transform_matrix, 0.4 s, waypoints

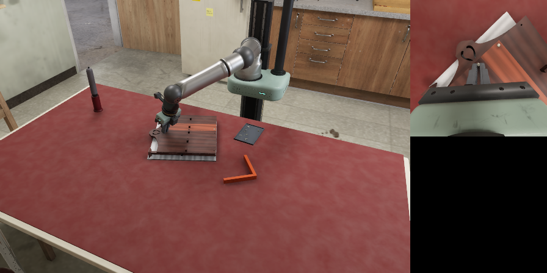R 677 -194 806, -12 -32 -94, -96 28 3, 6. Base. Camera 1688 443 1616, -75 -32 -58, -40 92 0
matrix: -0.259 -0.958 -0.122 0.677 -0.904 0.285 -0.318 -0.194 0.340 0.028 -0.940 0.806; gripper: 0.006
base: 0.000 0.000 0.000

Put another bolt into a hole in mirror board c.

gripper: 0.021
